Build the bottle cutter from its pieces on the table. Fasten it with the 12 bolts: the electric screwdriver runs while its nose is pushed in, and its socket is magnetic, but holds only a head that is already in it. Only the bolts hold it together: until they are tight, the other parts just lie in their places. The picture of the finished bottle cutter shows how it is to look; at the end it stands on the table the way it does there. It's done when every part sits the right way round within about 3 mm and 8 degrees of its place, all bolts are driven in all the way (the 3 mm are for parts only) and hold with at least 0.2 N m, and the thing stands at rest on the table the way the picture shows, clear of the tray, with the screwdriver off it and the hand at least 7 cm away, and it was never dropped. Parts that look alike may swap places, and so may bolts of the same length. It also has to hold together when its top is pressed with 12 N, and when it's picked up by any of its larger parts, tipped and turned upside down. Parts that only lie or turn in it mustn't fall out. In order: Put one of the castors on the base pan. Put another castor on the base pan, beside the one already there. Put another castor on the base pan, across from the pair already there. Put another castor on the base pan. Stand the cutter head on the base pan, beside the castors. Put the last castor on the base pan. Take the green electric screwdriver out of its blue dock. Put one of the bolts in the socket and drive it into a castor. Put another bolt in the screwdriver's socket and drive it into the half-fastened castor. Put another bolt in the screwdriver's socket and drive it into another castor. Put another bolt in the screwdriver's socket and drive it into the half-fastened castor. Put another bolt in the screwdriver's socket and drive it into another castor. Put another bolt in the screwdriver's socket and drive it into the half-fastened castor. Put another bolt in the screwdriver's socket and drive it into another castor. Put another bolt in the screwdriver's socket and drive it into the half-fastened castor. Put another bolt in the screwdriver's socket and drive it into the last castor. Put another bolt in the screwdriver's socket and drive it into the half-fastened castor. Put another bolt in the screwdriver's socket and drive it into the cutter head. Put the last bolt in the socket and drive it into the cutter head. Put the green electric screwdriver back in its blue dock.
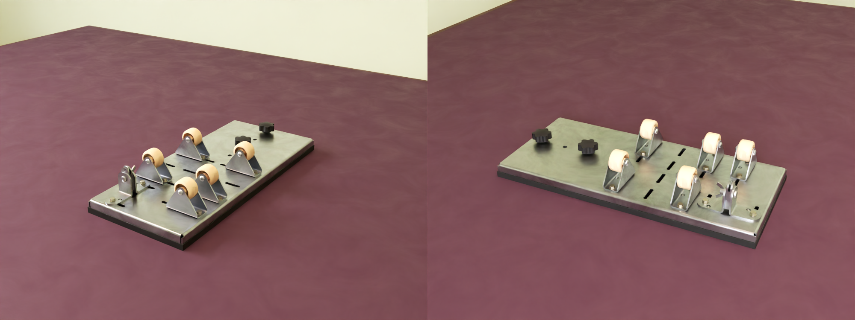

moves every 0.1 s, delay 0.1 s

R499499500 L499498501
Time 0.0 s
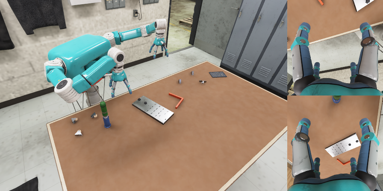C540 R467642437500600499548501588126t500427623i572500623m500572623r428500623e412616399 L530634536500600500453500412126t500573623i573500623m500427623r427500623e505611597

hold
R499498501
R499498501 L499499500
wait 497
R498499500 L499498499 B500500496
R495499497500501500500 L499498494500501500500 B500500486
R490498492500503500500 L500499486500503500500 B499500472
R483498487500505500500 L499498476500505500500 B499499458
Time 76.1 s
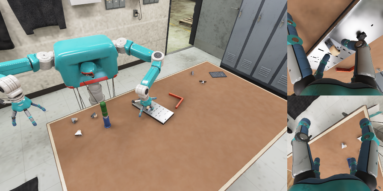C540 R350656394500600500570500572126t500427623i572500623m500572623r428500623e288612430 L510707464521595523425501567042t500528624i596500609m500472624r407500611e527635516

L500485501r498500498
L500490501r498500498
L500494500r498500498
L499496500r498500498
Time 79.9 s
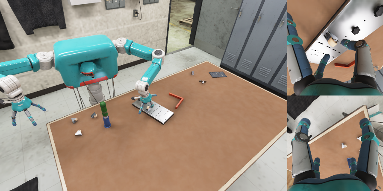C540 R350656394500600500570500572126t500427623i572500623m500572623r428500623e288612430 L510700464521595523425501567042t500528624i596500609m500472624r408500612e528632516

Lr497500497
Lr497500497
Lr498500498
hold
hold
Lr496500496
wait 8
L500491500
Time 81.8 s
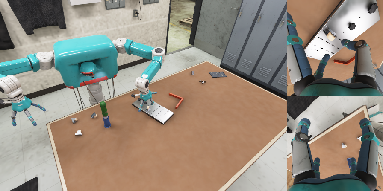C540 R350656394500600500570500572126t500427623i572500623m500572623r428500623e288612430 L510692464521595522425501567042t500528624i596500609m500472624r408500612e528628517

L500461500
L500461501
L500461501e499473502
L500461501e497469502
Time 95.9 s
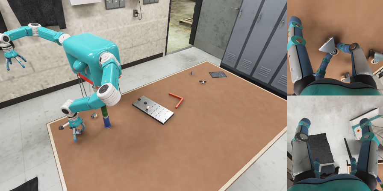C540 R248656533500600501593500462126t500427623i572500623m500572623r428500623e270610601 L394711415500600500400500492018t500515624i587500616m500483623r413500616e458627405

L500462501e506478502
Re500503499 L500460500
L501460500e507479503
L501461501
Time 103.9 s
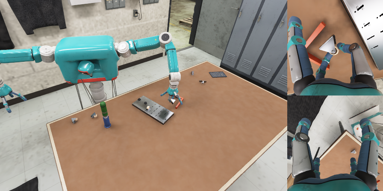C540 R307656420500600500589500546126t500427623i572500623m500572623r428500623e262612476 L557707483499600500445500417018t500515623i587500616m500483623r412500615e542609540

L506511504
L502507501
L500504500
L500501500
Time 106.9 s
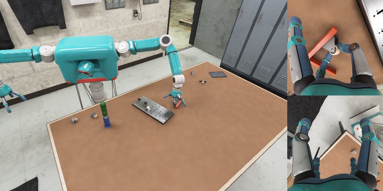C540 R307656420500600500589500546126t500427623i572500623m500572623r428500623e262612476 L563711482500600500445500417018t500515623i587500616m500484623r411500615e542612536

L504495497
L505495497
L506495497
L506496497
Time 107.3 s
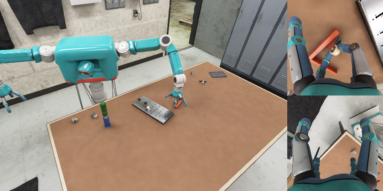C540 R307656420500600500589500546126t500427623i572500623m500572623r428500623e262612476 L565709481500600500445500417018t500515623i587500616m500484623r411500614e542612535

L504497497
L502498498
L501496500
L498492502
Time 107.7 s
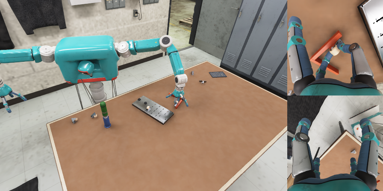C540 R307656420500600500589500546126t500427623i572500623m500572623r428500623e262612476 L567708480500600500445500417018t500515623i587500616m500484623r411500614e542613534

L491489503499501500500
L483490502500502500500
L473492500500503500500
L462493498500503500500
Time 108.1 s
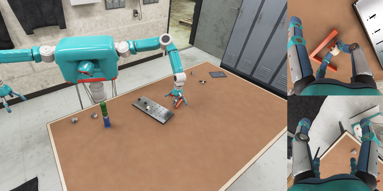C540 R307656420500600500589500546126t500427623i572500623m500572623r428500623e262612476 L563705480500600500444500417018t500515623i587500616m500484623r411500614e542611537

L455493498500504500500
L451493498501504500500
L451493498501504500500
L452493498500504500500
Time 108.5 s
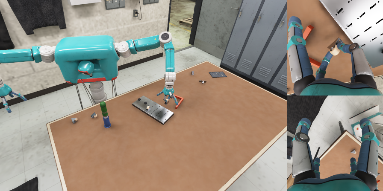C540 R307656420500600500589500546126t500427623i572500623m500572623r428500623e262612476 L544703479500600500439500421018t500515623i587500616m500484623r411500614e541608539

L457494498500503500500
L467497498500503500500
L479501499
L490505500
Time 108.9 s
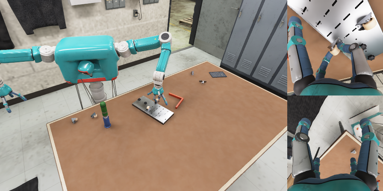C540 R307656420500600500589500546126t500427623i572500623m500572623r428500623e262612476 L526701478501600500435501424018t500515623i587500616m500484623r411500614e541609537

L496506501
L499504501
L500502500
hold
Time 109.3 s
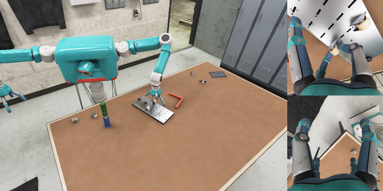C540 R307656420500600500589500546126t500427623i572500623m500572623r428500623e262612476 L523704478500600501435501424018t500515623i587500616m500484623r411500614e542610536

hold
hold
hold
hold
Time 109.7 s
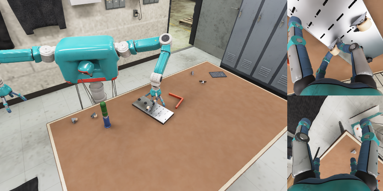C540 R307656420500600500589500546126t500427623i572500623m500572623r428500623e262612476 L523704478500600501435501424018t500515623i587500616m500484623r411500614e542610535

hold
hold
hold
hold
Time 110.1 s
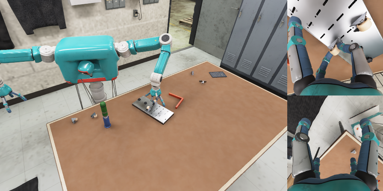C540 R307656420500600500589500546126t500427623i572500623m500572623r428500623e262612476 L523704478500600501435501424018t500515623i587500616m500484623r411500614e542610535

hold
hold
hold
hold
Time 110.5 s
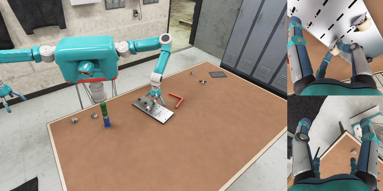C540 R307656420500600500589500546126t500427623i572500623m500572623r428500623e262612476 L524704478500600501435501424018t500515623i587500616m500484623r411500614e542610535

hold
L500500501499500500500
L500503503498500500500
L500504503498500500500
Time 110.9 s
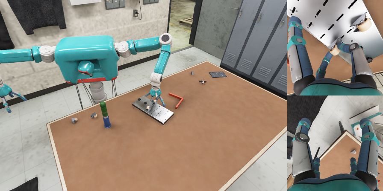C540 R307656420500600500589500546126t500427623i572500623m500572623r428500623e262612476 L524705478500600500435500424018t500515623i587500616m500484623r411500614e542610536

L500502502
L499501501
L499501501
hold
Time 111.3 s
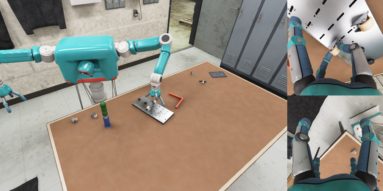C540 R307656420500600500589500546126t500427623i572500623m500572623r428500623e262612476 L523706479500600498435499424018t500515623i587500616m500484623r411500614e542611536

L501500500
hold
hold
hold
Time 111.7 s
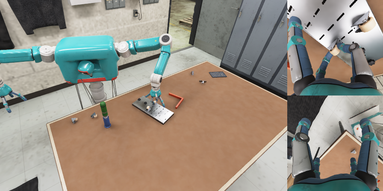C540 R307656420500600500589500546126t500427623i572500623m500572623r428500623e262612476 L524707479500600498435499424018t500515623i587500616m500484623r411500614e542611536

hold
hold
hold
hold
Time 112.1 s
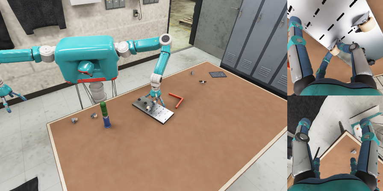C540 R307656420500600500589500546126t500427623i572500623m500572623r428500623e262612476 L524707479500600498435499424018t500515623i587500616m500484623r411500614e542611536

hold
hold
hold
hold
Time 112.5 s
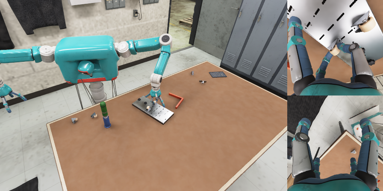C540 R307656420500600500589500546126t500427623i572500623m500572623r428500623e262612476 L524707479500600498435499424018t500515623i587500616m500484623r411500614e542611536

hold
hold
Lt500498499m500504498r499500499
Lt500499500m500501500r499500500
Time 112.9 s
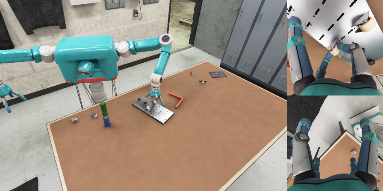C540 R307656420500600500589500546126t500427623i572500623m500572623r428500623e262612476 L524707479500600498435499424018t500515623i587500616m500484623r411500614e542611536

Lt500501500m500499500
Lt500503500m500497500
Lt500504500m500496500r499500500
Lt500507500i502500499m500494500
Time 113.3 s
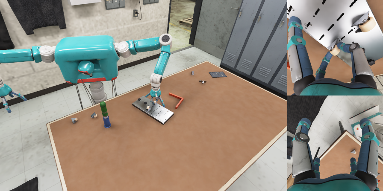C540 R307656420500600500589500546126t500427623i572500623m500572623r428500623e262612476 L524707479500600498435499424021t500516624i587500616m500482624r411500614e542611536

Lt500510500i506500496m500491500r497500497
Li507500495r496500496
Lr497500497
Li504500497
